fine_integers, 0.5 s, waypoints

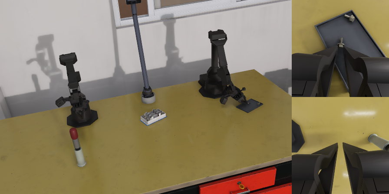R 353 -454 189, 0 0 -100, 100 4 0, 9. L 305 577 17, 12 62 -78, 98 -18 1, 10. Camera 1875 -343 1095, -86 15 -49, 23 97 -10
35332,-45388,18906,21715,22668,49,919,30482,57717,1673,-20093,-16825,-7129,1018

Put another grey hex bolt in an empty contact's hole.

35335,-45377,18893,21724,22661,46,919,30591,57705,4064,-20072,-16887,-7182,17
